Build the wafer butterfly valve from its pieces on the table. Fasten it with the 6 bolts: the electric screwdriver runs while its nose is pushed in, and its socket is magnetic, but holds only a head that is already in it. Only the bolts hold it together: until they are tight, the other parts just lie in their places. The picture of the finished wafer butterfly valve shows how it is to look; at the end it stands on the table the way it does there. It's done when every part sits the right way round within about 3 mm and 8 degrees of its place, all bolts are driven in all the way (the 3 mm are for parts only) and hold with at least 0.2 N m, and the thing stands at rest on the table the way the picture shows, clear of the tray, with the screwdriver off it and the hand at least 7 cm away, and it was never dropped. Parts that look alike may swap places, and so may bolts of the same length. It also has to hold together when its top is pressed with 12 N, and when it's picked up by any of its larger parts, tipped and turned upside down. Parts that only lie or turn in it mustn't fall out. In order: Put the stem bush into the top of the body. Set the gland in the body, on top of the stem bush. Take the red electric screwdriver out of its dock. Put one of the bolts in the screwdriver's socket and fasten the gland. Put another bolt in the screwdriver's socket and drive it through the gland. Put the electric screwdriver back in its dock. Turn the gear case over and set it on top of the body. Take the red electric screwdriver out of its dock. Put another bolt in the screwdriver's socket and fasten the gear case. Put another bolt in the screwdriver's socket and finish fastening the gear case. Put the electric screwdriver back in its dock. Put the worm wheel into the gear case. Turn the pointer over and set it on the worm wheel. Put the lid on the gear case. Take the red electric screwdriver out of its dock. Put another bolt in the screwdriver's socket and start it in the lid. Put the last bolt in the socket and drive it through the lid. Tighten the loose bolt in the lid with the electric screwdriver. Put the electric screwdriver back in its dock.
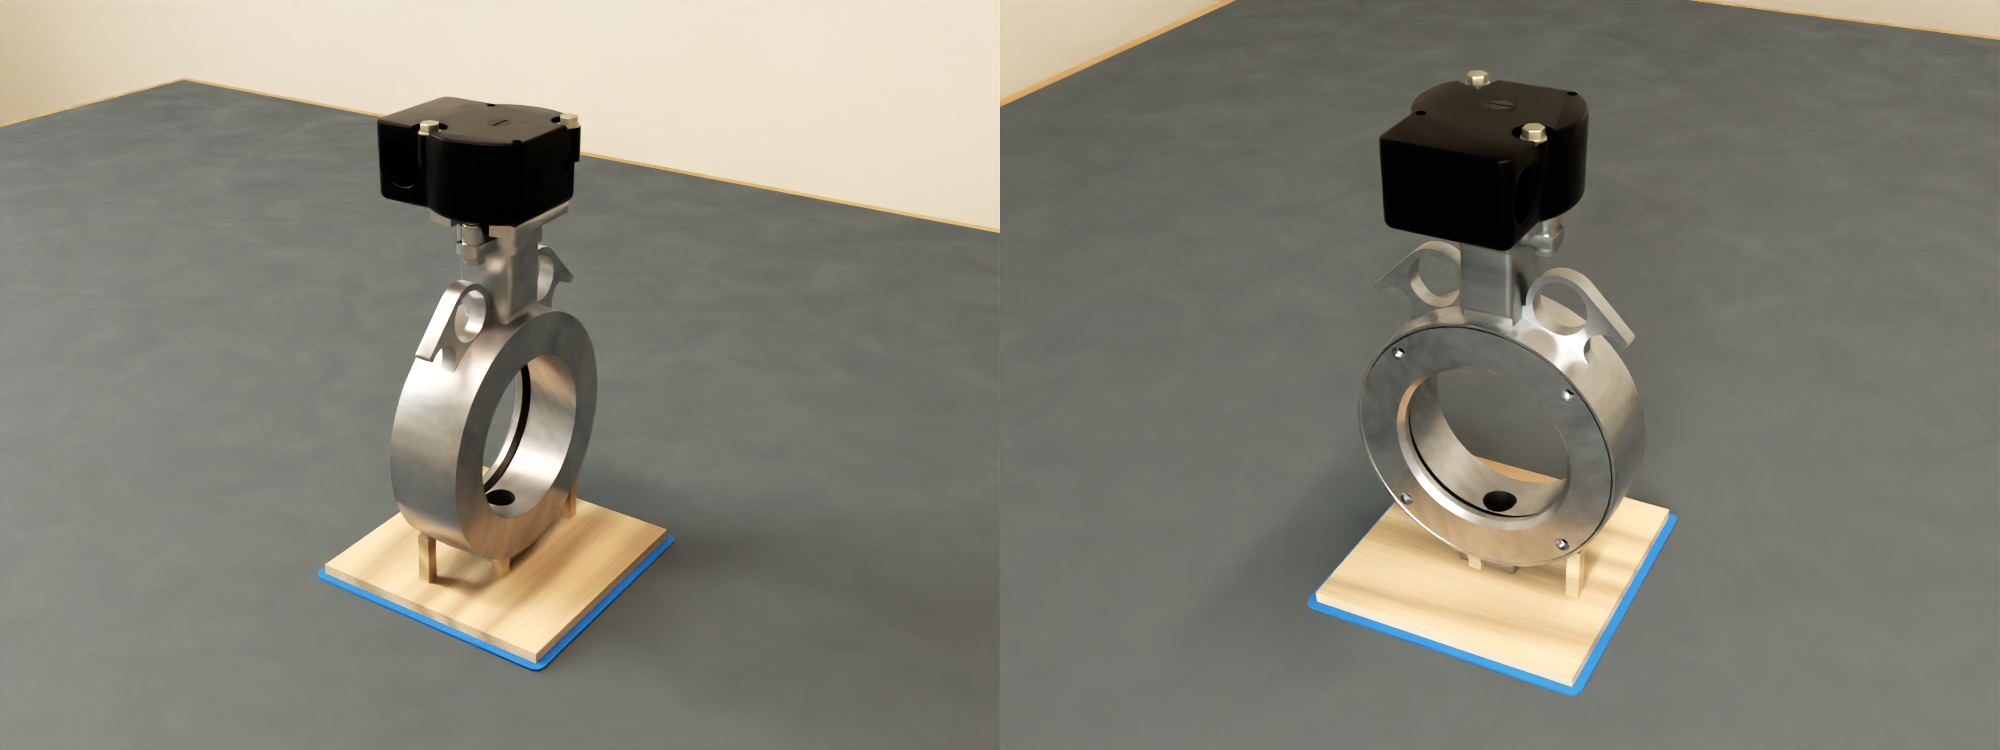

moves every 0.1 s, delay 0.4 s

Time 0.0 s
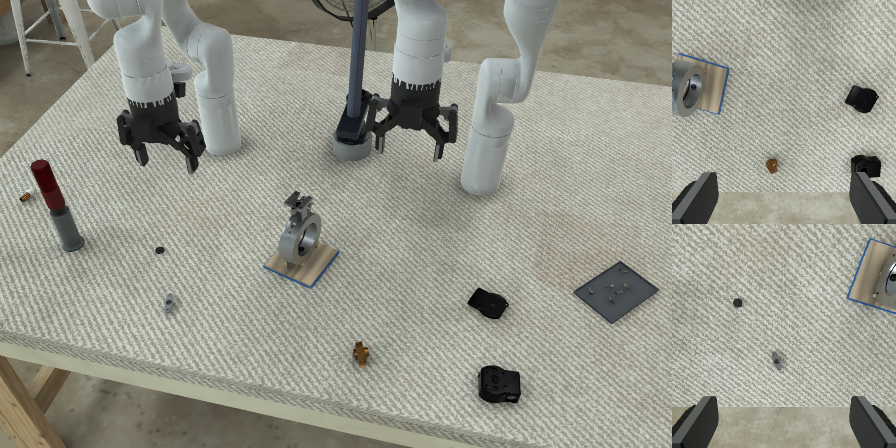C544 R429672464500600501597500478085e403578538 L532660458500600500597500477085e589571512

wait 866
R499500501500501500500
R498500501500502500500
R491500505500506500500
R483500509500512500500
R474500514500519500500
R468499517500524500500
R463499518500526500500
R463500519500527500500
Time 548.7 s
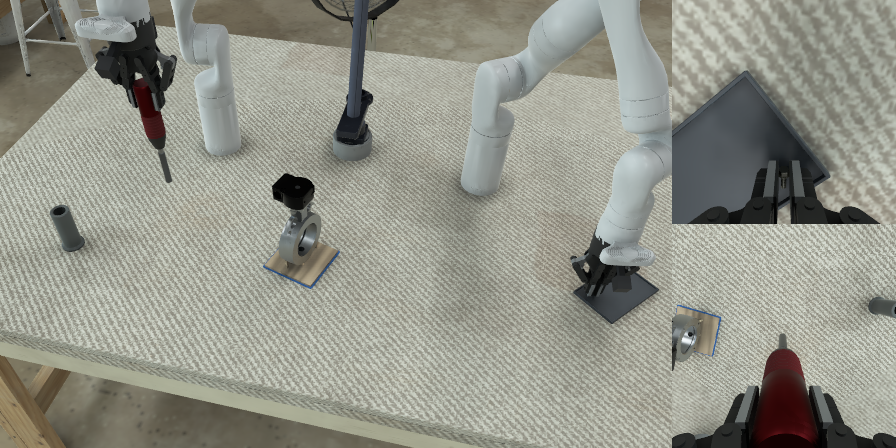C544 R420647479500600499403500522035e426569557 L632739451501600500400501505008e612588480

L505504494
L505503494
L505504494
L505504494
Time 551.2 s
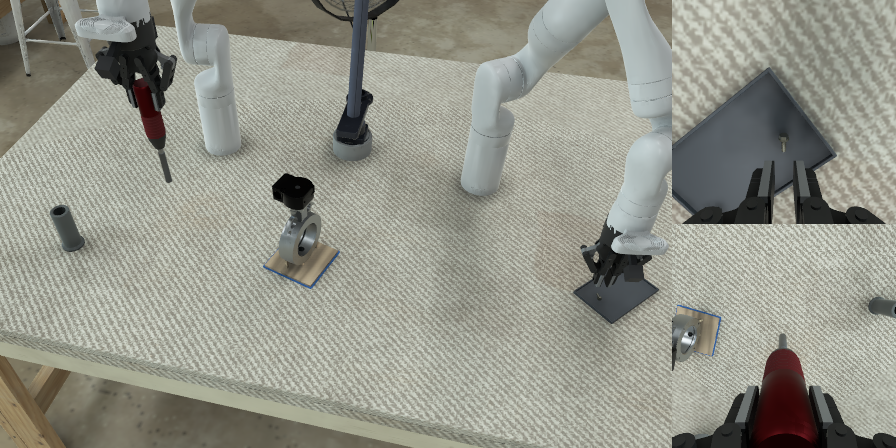C544 R420647479500600499403500522035e426569557 L635732451500600500400500506013e613584486

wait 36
L500502500500499500500
L500506500
L500512500501498500500
L500516500501497500500
L500516500
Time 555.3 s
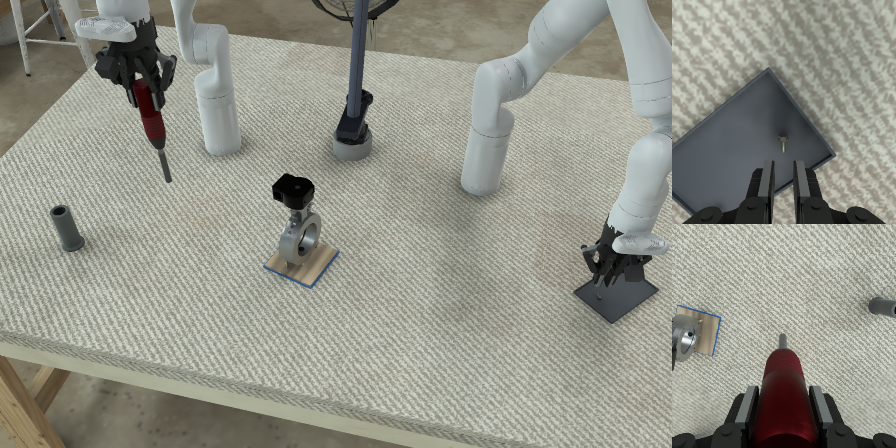C544 R420647479500600499403500522035e426569557 L635732451500600500400500505013e613585486

L499512500
L500507500
L500504500
L500502500
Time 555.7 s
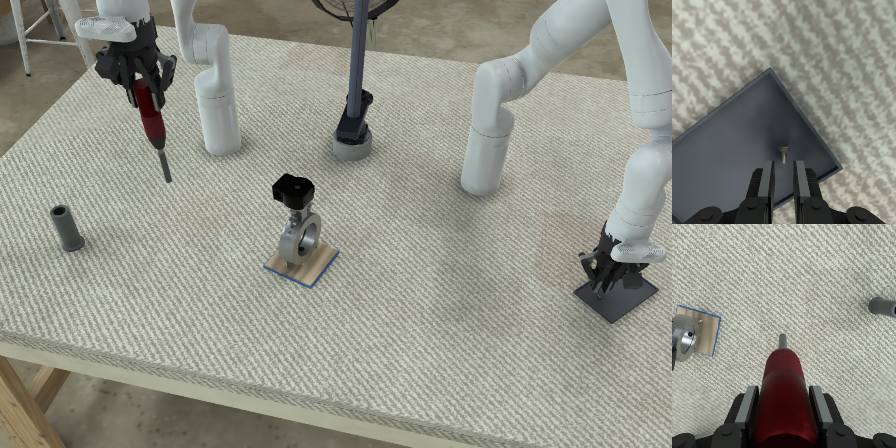C544 R420647479500600499403500522035e426569557 L635738451500600501400500502013e615588481

hold
hold
hold
hold
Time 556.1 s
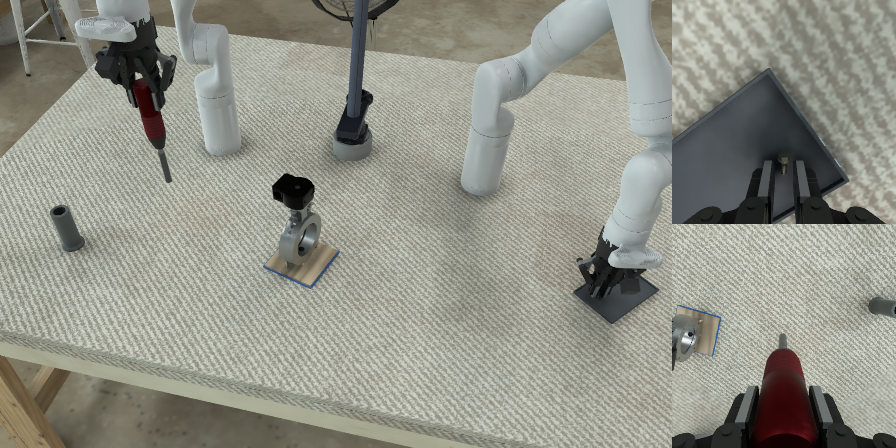C544 R420647479500600499403500522035e426569557 L635740451500600501400500502013e616589480

hold
hold
hold
hold
hold
L500500500500499500494
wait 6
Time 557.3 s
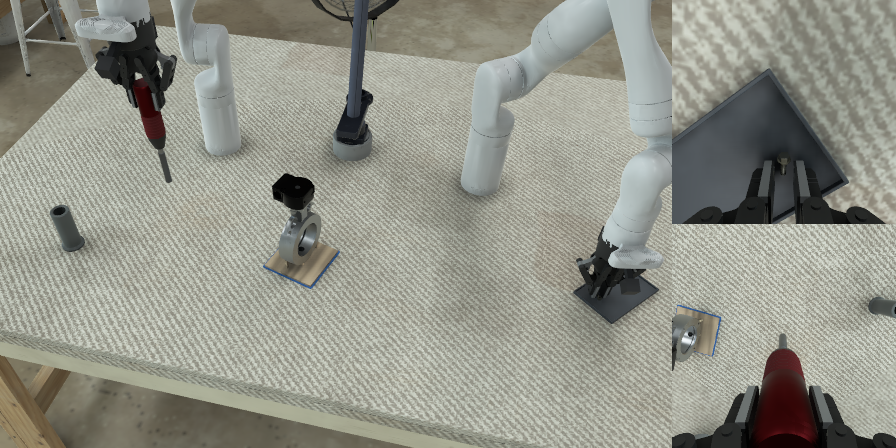C544 R420647479500600499403500522035e426569557 L635740451500600501400500501004e616589479

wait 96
R501498500 L500499500
R502496500500499499500
R507491499500496498500 L500495500
R513484499499493497500 L499491500
R521476498497489495500 L496485500500502500500
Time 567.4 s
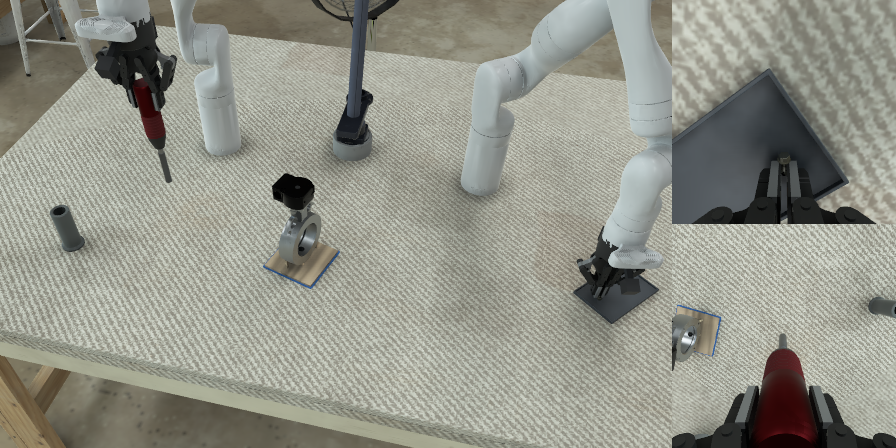C544 R420647479500600499403500522035e426569557 L635740451500600501400500501004e616589479

R525470498496486494500 L491482501500505502500
R527469497496485493500 L479480502501511505500
R530472497496484493500 L464482503502518508500
R532479496496484493500 L453485503501523510500
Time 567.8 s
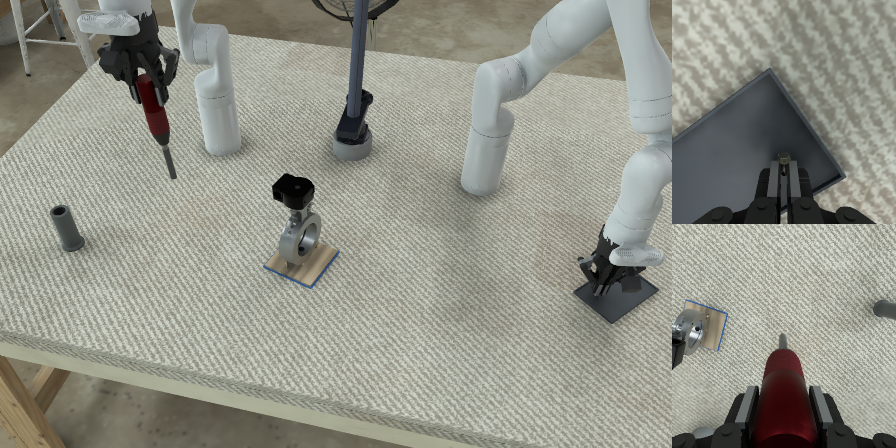C544 R424642479504600498401504515035e426569558 L635737451500600501400500501004e614587482

R535487496495484493500 L451487504501524511500
R537495495495485493500 L450489505500524512500
R539499495494485494500 L449489503499524512500
R540502495493485494500 L449489504498524513500
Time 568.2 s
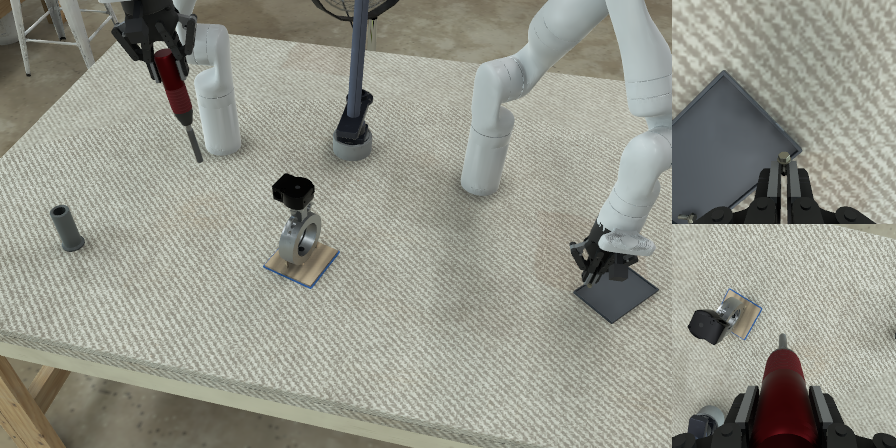C544 R434631478513599494401512494035e426569558 L626730452494600502402493517004e613583488

R541502495493485493500 L449489504497524513500
R542503495492485493500 L450489505497523513500
R542506495492484494500 L449489505496523514500
R541514496491484494500 L449488504495523514500
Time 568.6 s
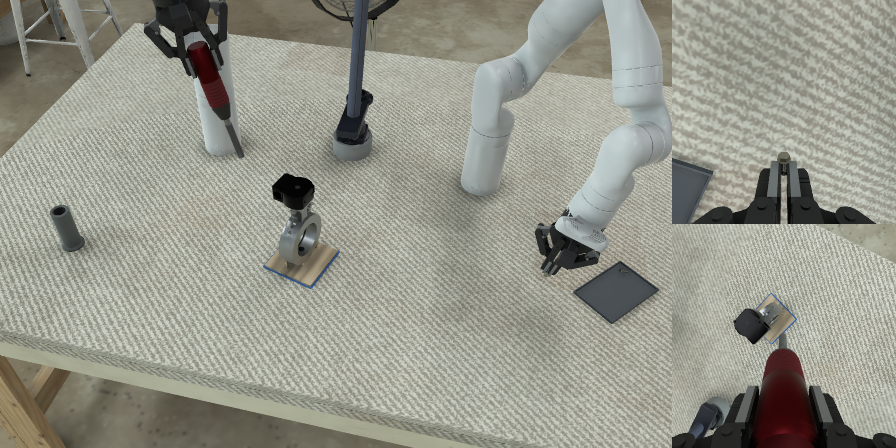C544 R452629475525596491408521468035e426569558 L602725453478597507419478554004e614581492

R536523496491485494500 L449488505494522515500e508505494
R531531497491486494500 L450488504493522515500
R527536498490486494500 L451488504492521515500
R525538499490487495500 L450488504491520515500
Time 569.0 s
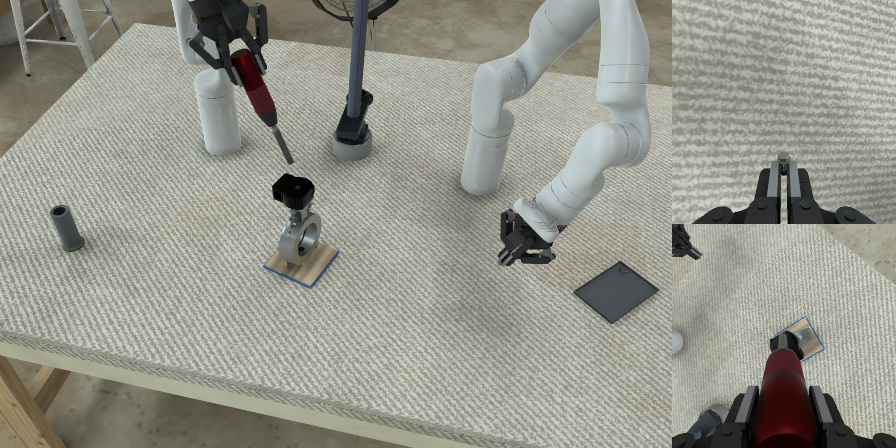C544 R470631472536592487420523445035e427569559 L580720455464592512448469580004e617582492

R523538498491488495500 L449488504490520515500
R520532498493491496500 L448487505489520516500
R515527497495494498500 L446486505488520517500
R511518497497497499500 L450487504489518516500
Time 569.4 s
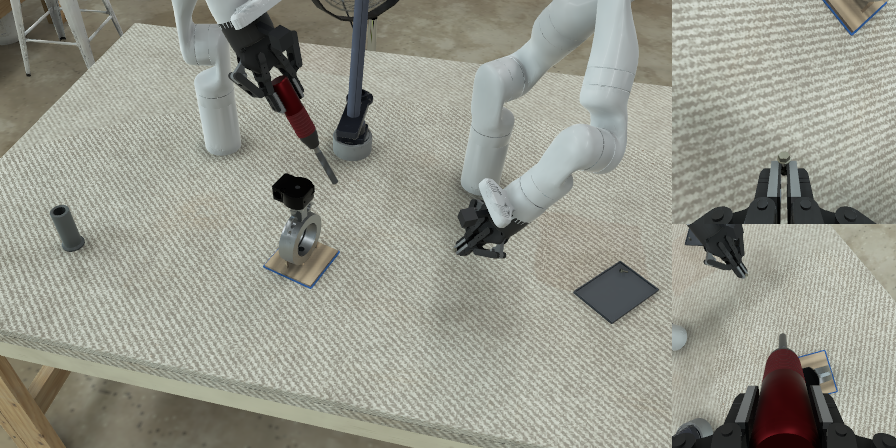C544 R484646471546587484436520426035e427569559 L558714457450585517483472594004e620585488

R507512498499499499500 L457487504490515514500
R503505498 L469488502493510510500
R501503499 L481490502496505506500
R500501499 L490494501
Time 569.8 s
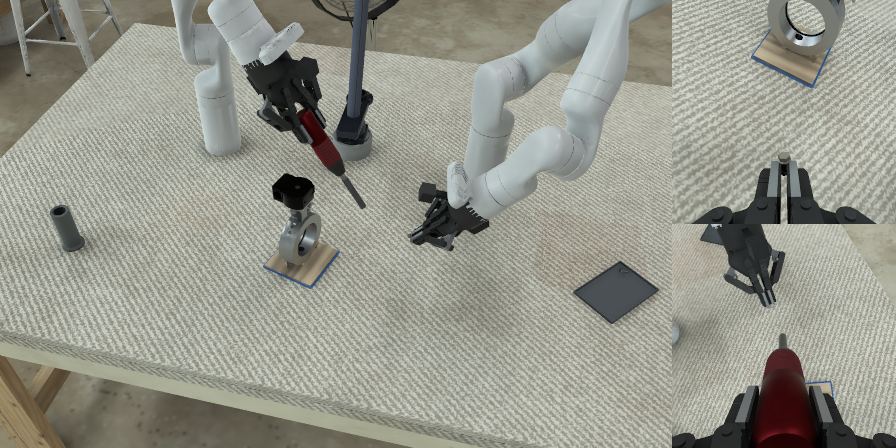C544 R493659470552584482447516417035e427570555 L536709459438575521517488598004e624592480

L496497501
L500498500
hold
hold
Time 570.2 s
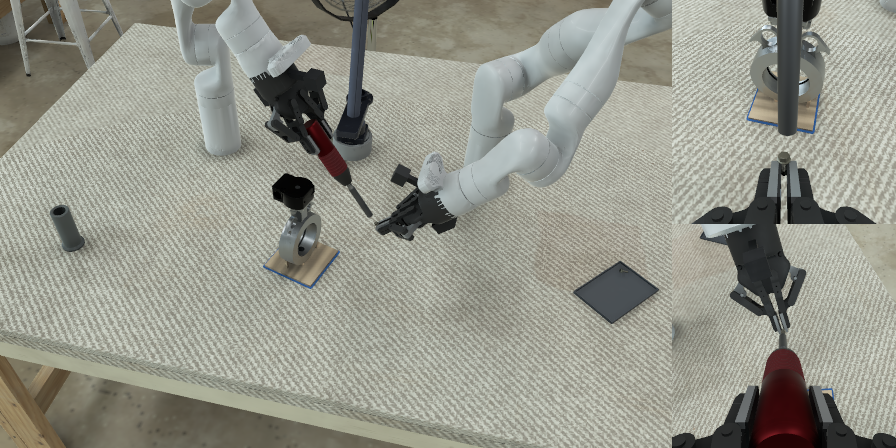C544 R494662469553583482447515417035e427570554 L524704460432570523531499595004e625595477

hold
hold
hold
hold
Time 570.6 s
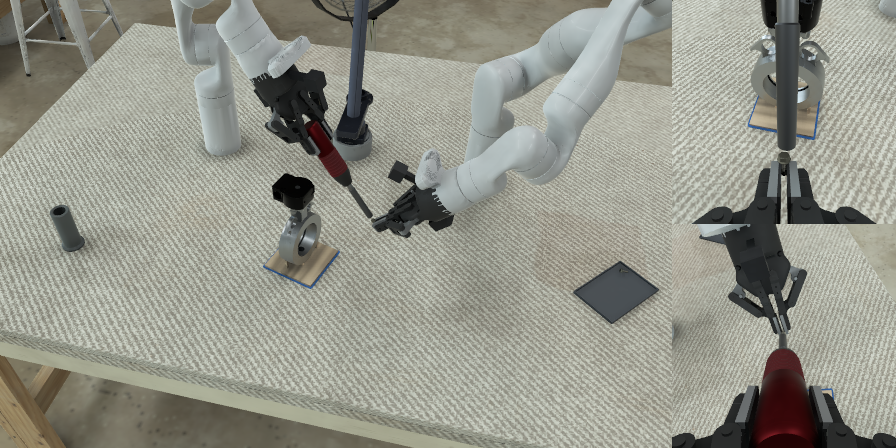C544 R494662469553583482447516417035e427570554 L523703460432569522531499595004e626595477

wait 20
L499500500
L499499500
L498498502
L497496502501500501500
L498496502
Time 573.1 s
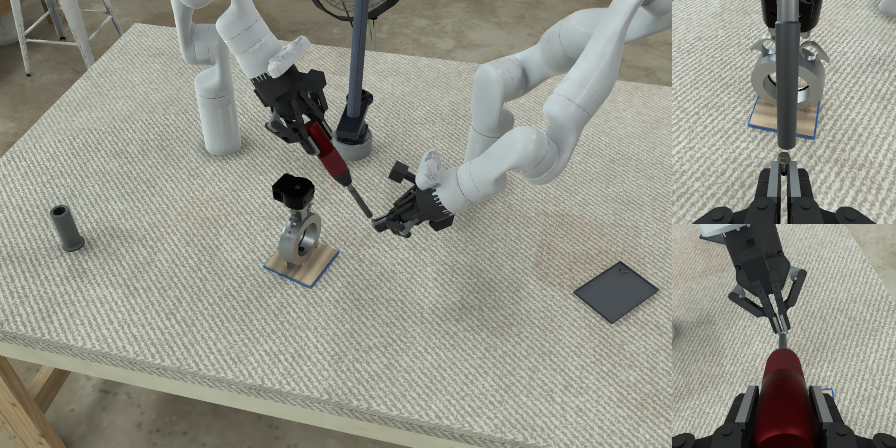C544 R494662469553583482447516417035e427570554 L523703460432569522530499595004e626595477

L499497501
L499498501
hold
L499499501
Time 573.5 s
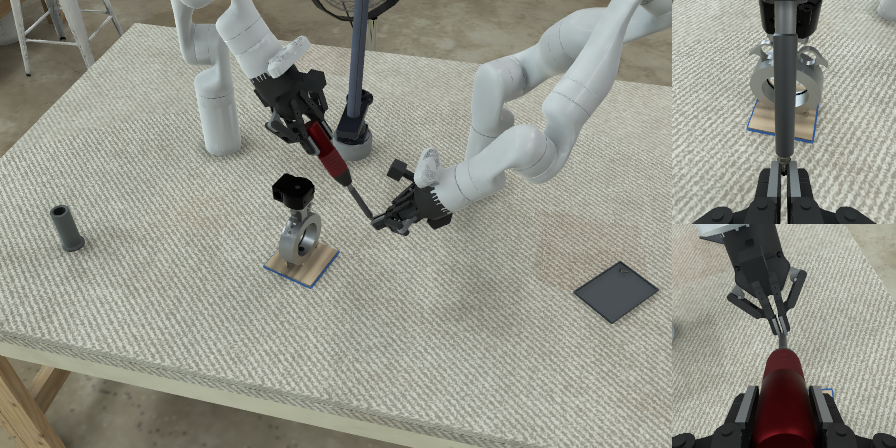C544 R494662469553583482447516417035e427570554 L522702461431569523530499595004e626595477

L500500502
L499500502
L498501500
L498500498
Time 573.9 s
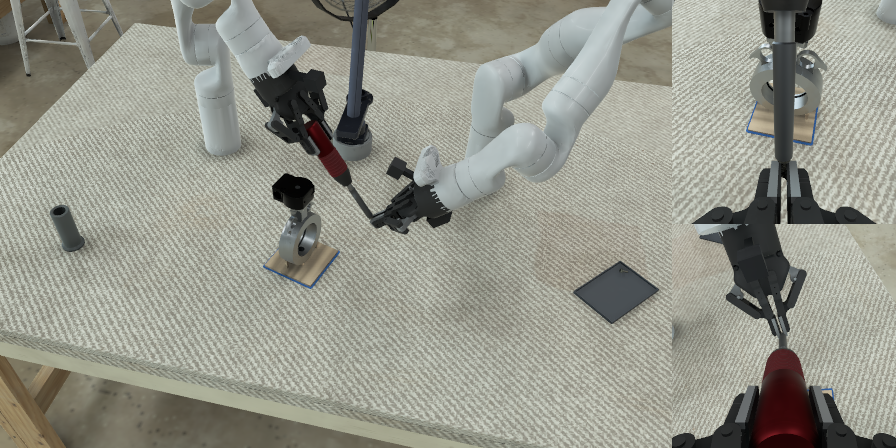C544 R494662469552583482447516417035e427570554 L522701461431569523530499595004e625594478

L499499497
R501500500501504498500 L500498498
R501500500504508498500 L501498499
R501500500508513497500 L501498501
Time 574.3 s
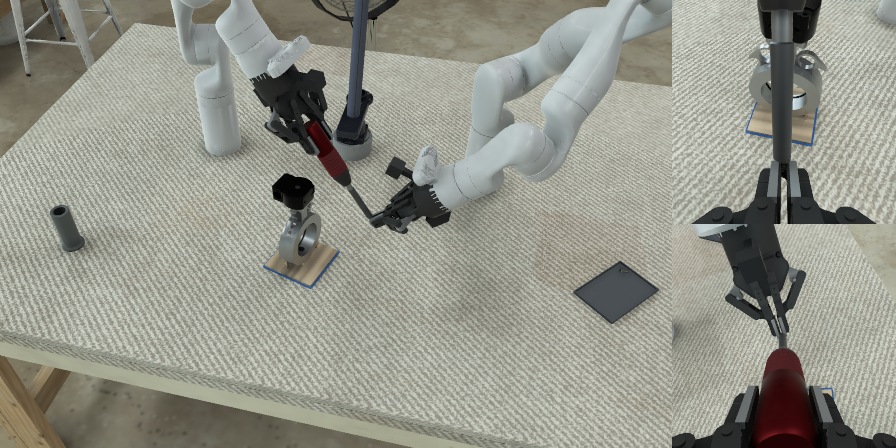C544 R494662469552583482447516417035e427570554 L522702461431569523530499595004e625595477

R500500500511518496500 L501499502
R500501500513521495500e507500501 L499500503
R500500500514523495500e512499503 L498500502
R501499500514524495500e514499504 L498500501
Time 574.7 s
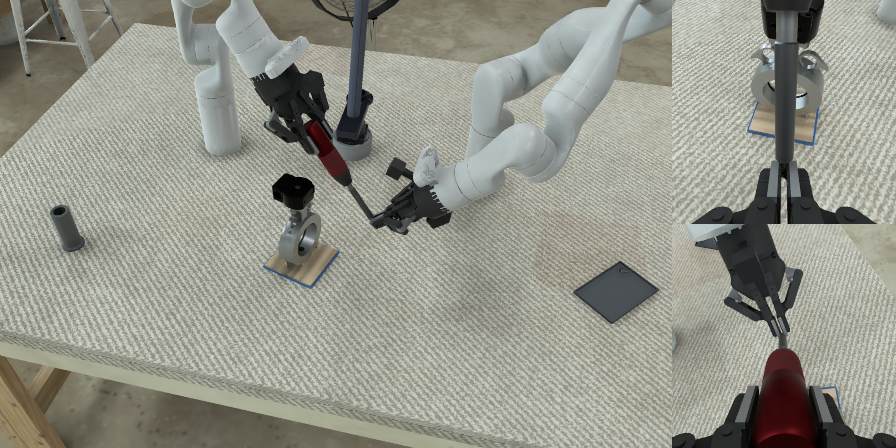C544 R494661469552583481438522424035e428570555 L522701460431569523530499595004e625594478

R501499500514524495500e514499505 L498499500
R501500500514524495500e514500504 L499499499
R501500500514524495500e513500503
R501500500514523495500 L500498500
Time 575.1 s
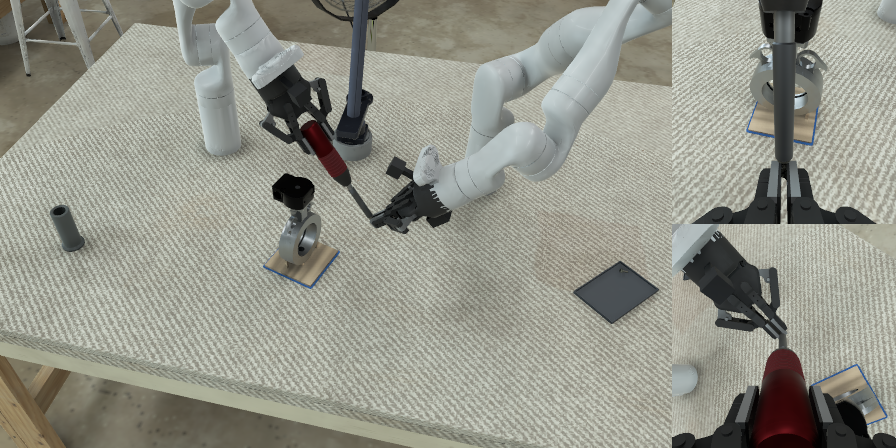C544 R494662470552584482420540455035e432570555 L522701461431569523530499595004e625594478

R501499500513522495500e508500501 L500498501
R501500500513522495500
R501500500513522496500
R501500500508513497500
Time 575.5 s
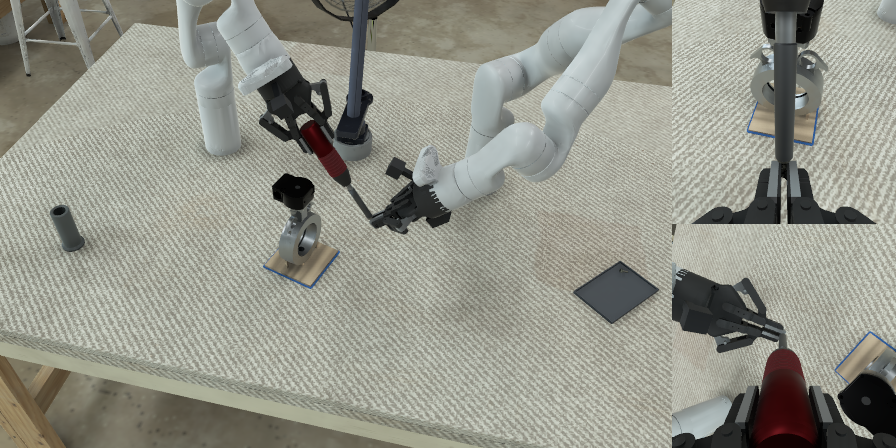C544 R493662470551584482414551495035e437570557 L522701461431569523530498595004e625594478

R501500500500500500500 L499500501
R501500500493490501500
R501500500490484502500
R501500500491487502500
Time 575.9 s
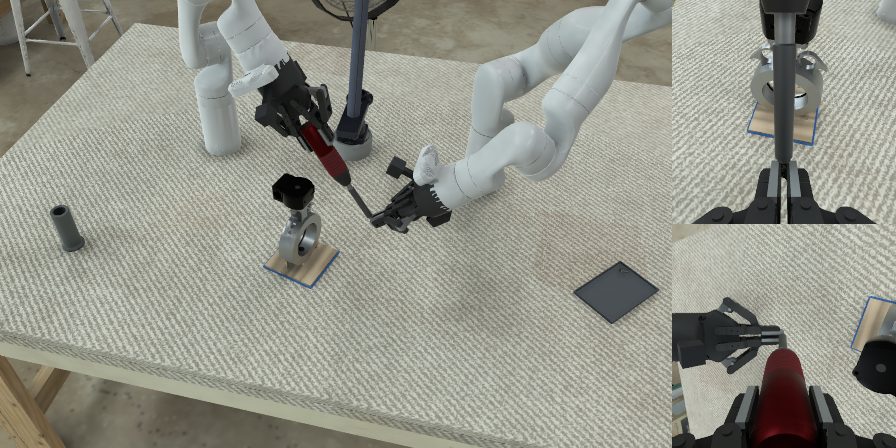C544 R493662470550585482420553527035e439570557 L522701461431569523530499595004e625594478

R501500500495493501500
hold
hold
hold
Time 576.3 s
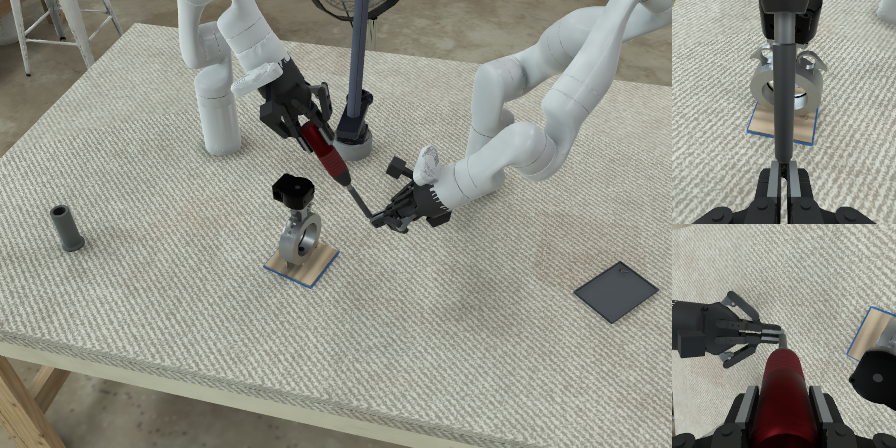C544 R493662470550585482415552508035e438570557 L522701461431569523530499595004e625594478

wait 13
L500500500
L500501500
L501503500
L503504500
L504505499
L503504498
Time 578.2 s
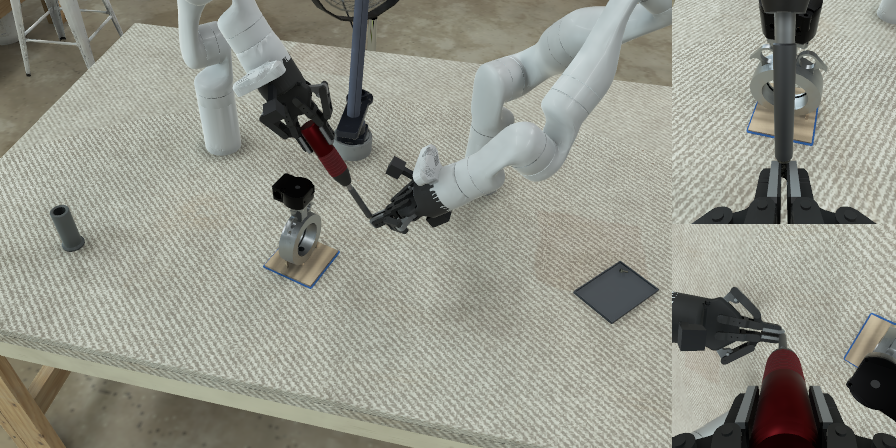C544 R494662470550585482415552505035e438570557 L522701461431569523530499595004e625594478

hold
hold
hold
hold
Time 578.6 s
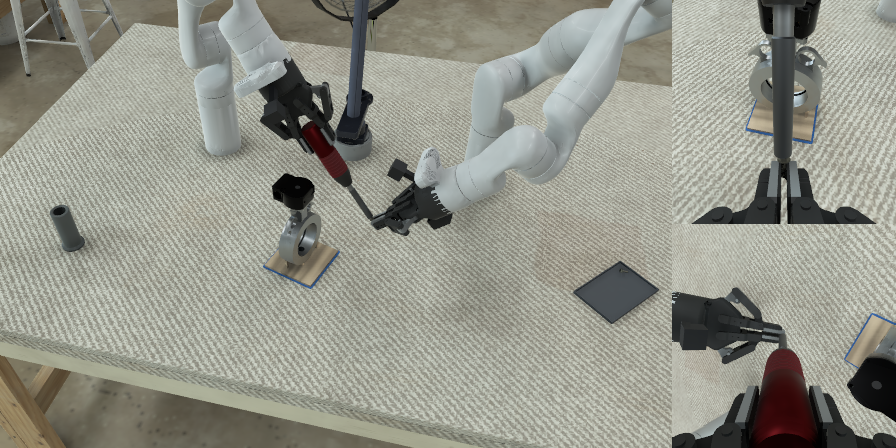C544 R494662470550584482415552505035e438570557 L523703461431568523531499595004e626596477

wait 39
L500500500500500501500
L500500500501500503500
L501501500502500506500
L500501499503500509500
L500501499503500510500
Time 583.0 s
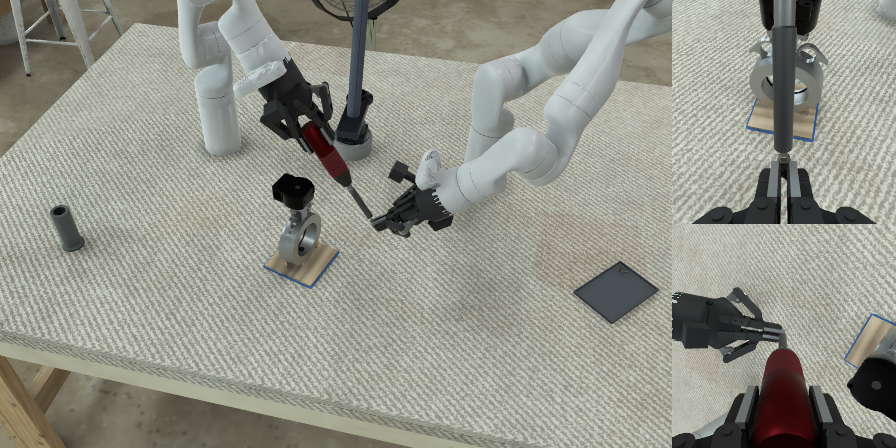C544 R494662470550584482415552505035e438570557 L523703461431568523530499595004e627596476

L500501499503500510500
L500500500502500508500
L499500500501500505500
L499500500501500502500
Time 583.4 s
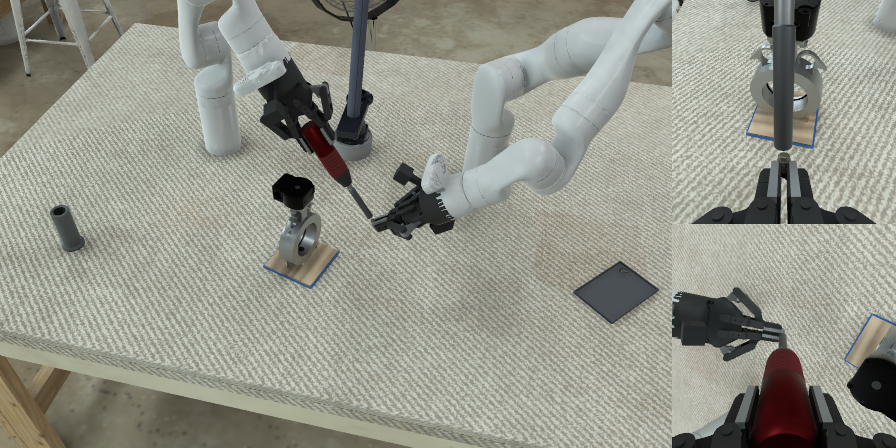C544 R494662470550584482415552505035e438570557 L523703460426562525531499595004e633602473

hold
hold
hold
R500499500
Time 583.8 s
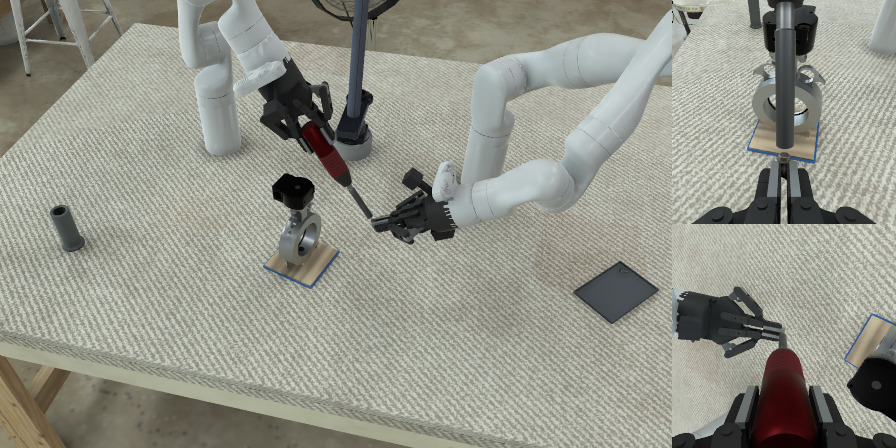C544 R494662470550584482415552505035e438570557 L523704460419552527531499595004e641612469

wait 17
L499499501
L498498501499500500500
L498497501
L499497501
L499497501500500499500
